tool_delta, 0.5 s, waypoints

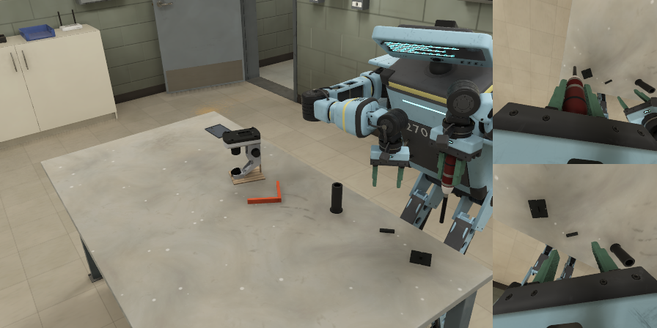R 399 766 1232, 0 100 0, -97 0 23, 62. L 471 600 977, 0 100 0, -55 0 84, 31. Base. Camera 983, -3 48 88, 100 6 0

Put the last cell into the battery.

R469474671500500500500 L500500499500500500490 B500500500
